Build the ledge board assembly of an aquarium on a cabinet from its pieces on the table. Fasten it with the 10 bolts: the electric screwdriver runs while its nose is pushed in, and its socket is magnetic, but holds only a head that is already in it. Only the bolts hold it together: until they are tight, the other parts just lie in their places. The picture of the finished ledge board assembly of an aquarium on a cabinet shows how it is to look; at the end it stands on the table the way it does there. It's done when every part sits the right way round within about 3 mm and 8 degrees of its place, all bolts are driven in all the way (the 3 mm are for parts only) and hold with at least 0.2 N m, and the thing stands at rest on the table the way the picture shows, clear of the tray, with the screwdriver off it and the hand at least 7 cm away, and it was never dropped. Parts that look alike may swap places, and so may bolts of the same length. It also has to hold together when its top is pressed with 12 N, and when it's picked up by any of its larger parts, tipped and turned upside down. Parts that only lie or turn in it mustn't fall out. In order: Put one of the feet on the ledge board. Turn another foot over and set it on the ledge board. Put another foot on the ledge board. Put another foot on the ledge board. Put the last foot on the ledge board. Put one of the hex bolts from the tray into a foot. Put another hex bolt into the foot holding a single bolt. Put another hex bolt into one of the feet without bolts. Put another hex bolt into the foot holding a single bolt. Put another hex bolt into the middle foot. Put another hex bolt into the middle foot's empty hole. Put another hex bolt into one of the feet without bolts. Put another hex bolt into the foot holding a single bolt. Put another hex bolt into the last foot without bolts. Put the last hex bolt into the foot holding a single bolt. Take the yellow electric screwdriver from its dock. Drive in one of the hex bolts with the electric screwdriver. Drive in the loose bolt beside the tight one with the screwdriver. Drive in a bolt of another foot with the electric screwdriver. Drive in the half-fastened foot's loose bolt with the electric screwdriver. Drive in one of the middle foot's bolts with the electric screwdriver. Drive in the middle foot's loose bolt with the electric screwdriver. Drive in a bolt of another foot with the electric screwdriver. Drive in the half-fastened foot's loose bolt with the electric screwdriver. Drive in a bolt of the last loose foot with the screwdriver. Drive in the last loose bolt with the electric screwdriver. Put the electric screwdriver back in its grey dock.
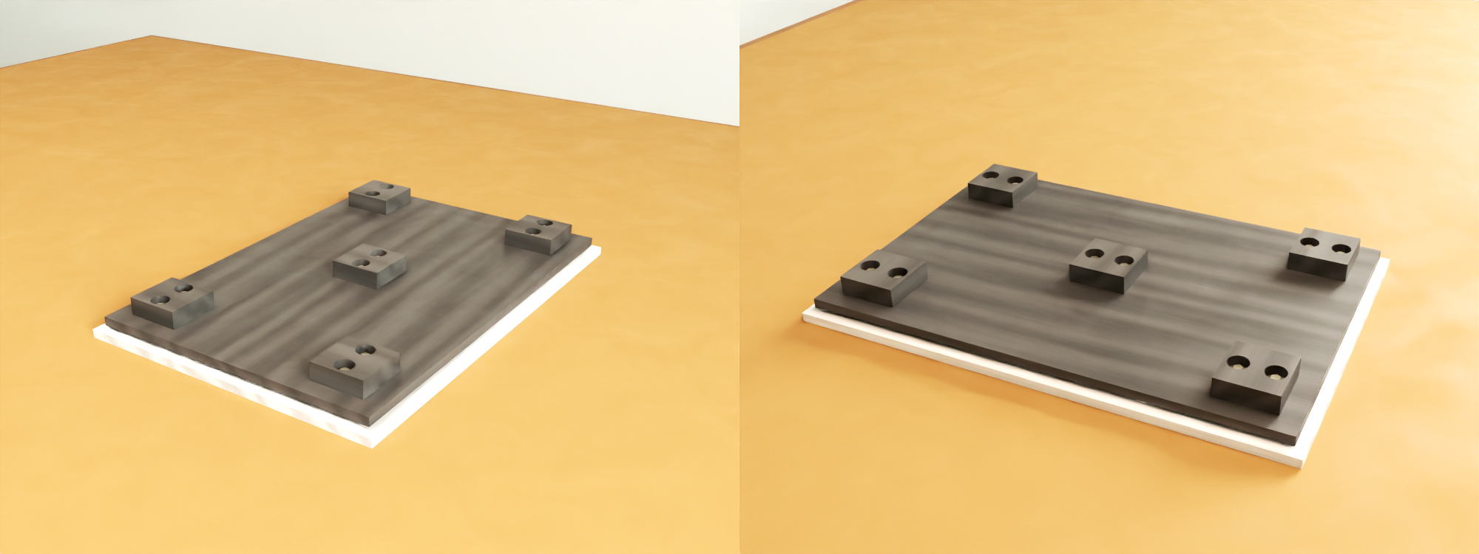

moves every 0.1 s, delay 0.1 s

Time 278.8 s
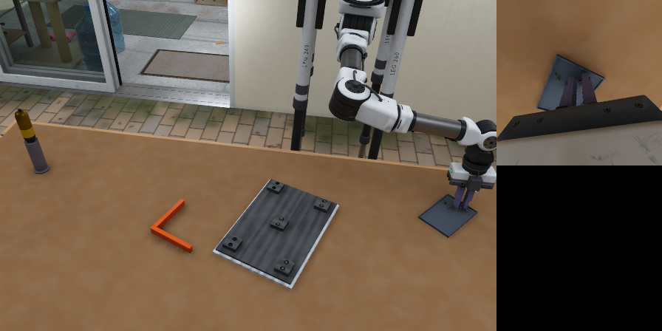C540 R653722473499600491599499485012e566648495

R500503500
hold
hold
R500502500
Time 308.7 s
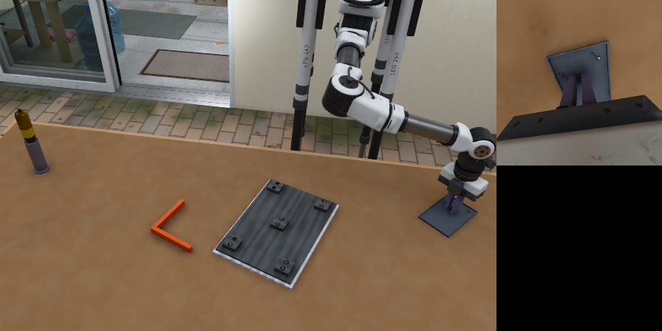C540 R646723470498600498563500422011e562645495

R507501506497500504500
R505501504
R503502503
hold
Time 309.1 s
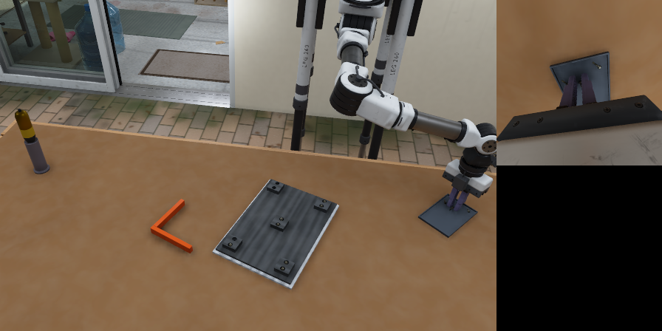C540 R649723472493600494563500422011e566644494

R501502501500499500500
hold
R500502500500500500500
hold
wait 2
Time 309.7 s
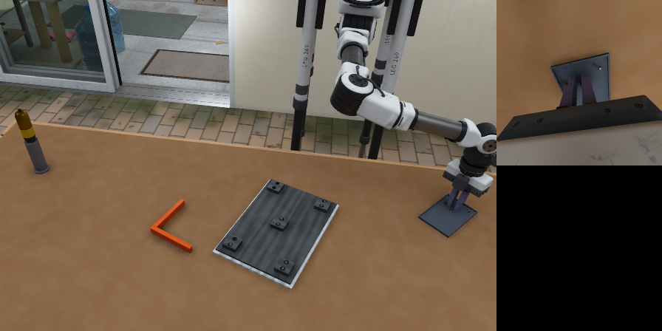C540 R649723473493600494563500423011e567644494

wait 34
R500502500500500500489
hold
hold
hold
hold
hold
R500501500
R500496500
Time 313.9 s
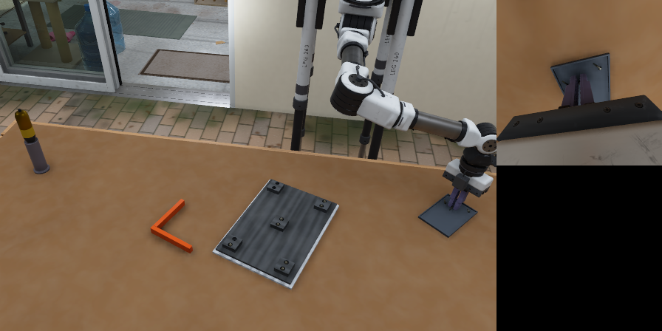C540 R649723473493600494563500423006e567644494

R499490500
R489484497498503498500e484495503
R477481494496507496500
R464482491494511493500
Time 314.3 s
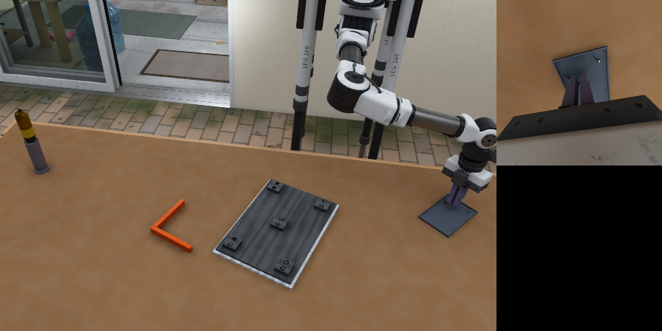C540 R646718472495600492561497421006e564642494

R455485488492513492500
R449490488491515490500
R447491487491515489500
R447492488491515489500e442506541
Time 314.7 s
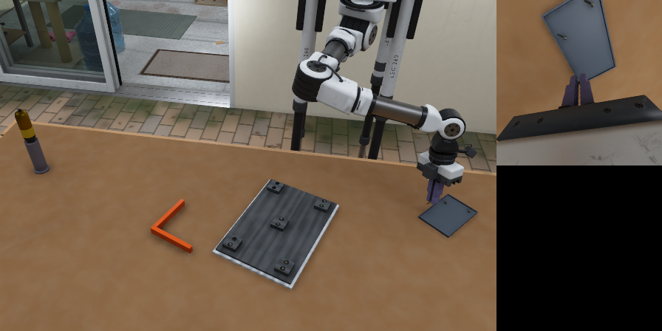C540 R627712467505598480543480412006e542639503

R447493488492515489500
R448495488493515488500
R447496488493514487500
R447495487493514487500
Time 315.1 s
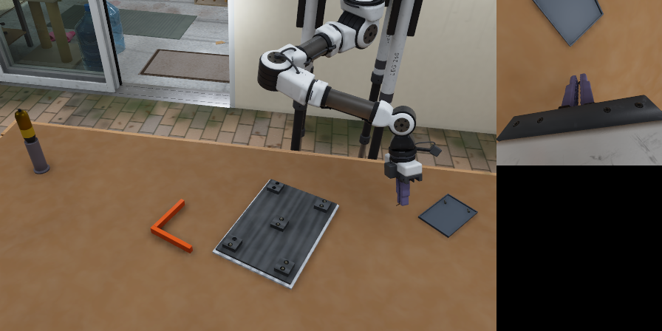C540 R604709461516593467518464408006e518642521

R447495488493514486500
R447496488494514486500
R447496487494513485500
R448496487495513484500
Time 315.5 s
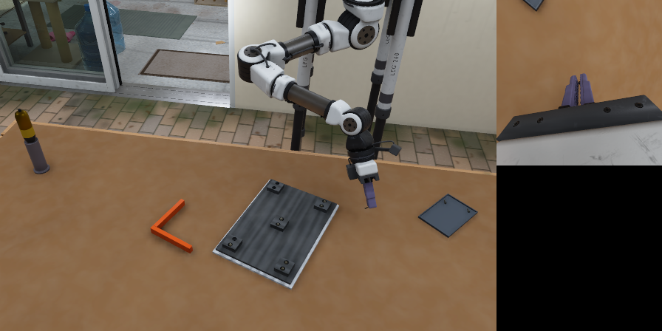C540 R582707456527585454490455411006e504649544

R448496488495513484500
R448496488495512484500e495523540
R447496487496511484500
R447497487497511483500
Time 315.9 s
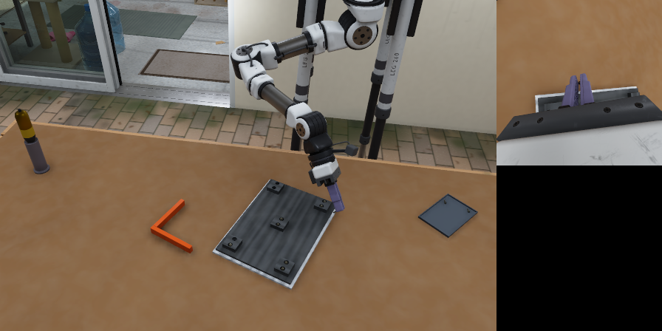C540 R560705450537574443464455418006e499658563

R447498487496511482500
R447499487496510482500
R446498487497510482500
R447499488498509482500
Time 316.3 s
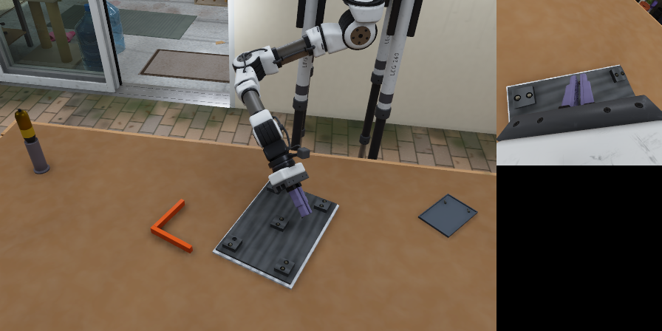C540 R537704444545560434441464427006e500668573

R447500489498508481500
R447502488498508481500
R447503487498507481500
R449505487498506481500
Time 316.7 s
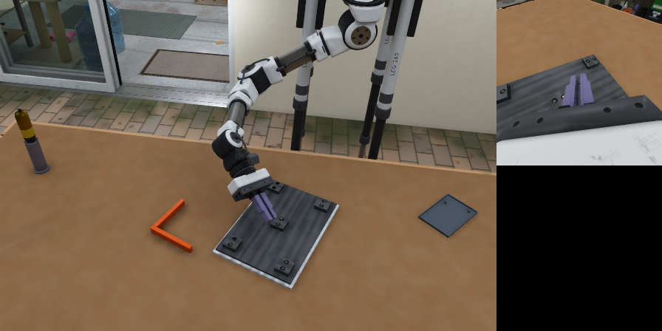C540 R514704439552544427425482436006e505677571

R451507488499506482500
R461512490499505486500
R474516493500503490500
R488516496
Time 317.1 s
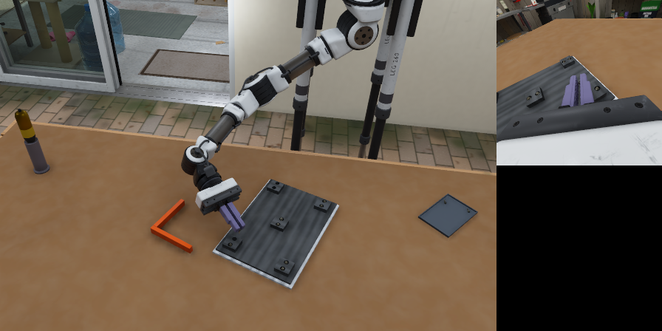C540 R496708434556530423419499441006e509680558

R496511499500501499500
R499507500
R500505500
R500504500
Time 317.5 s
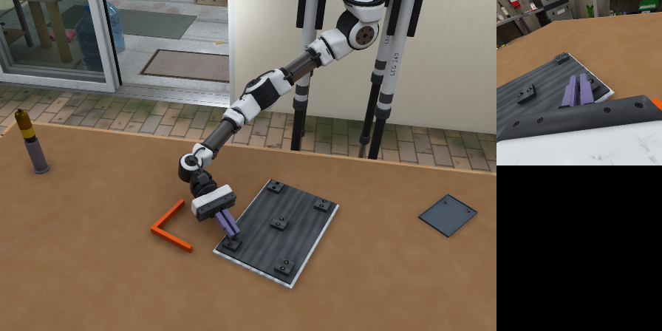C540 R494712434556529422418502442006e511680554

R500504500
R500503500
R500502500
hold
